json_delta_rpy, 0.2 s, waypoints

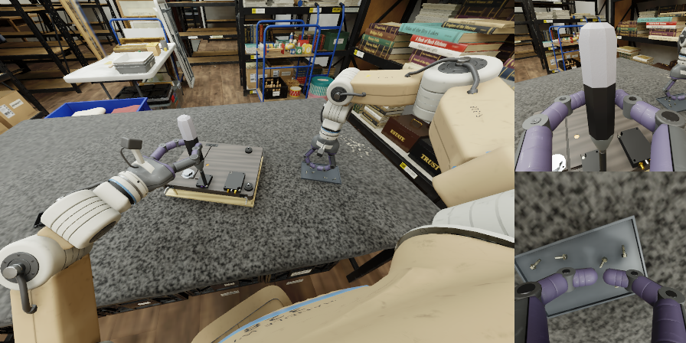R 405 -472 781, -3 8 -100, 87 48 1, 5, tips 0 -11 130, 0 11 131. L 487 -67 993, 57 -81 -8, -82 -58 1, 25, tips 0 21 145, 0 -20 146. Base. Head -29 46. Camera 105 -42 1254, 61 -34 -72, -49 -87 0

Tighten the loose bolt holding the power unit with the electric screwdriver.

{"right": {"position": {"x": 0.6, "y": -0.1, "z": -0.4}, "rotation": {"roll": -0.1, "pitch": 0.0, "yaw": 0.4}, "thumb": {"thumb_x": 0.0, "thumb_y": 0.0, "thumb_z": -0.1}, "index": {"index_x": 0.0, "index_y": -0.4, "index_z": -0.4}}, "left": {"position": {"x": 1.1, "y": -0.4, "z": -1.8}, "grip": 0.08, "thumb": {"thumb_x": 0.0, "thumb_y": -29.5, "thumb_z": -14.5}, "index": {"index_x": 0.0, "index_y": 43.2, "index_z": -26.2}}}
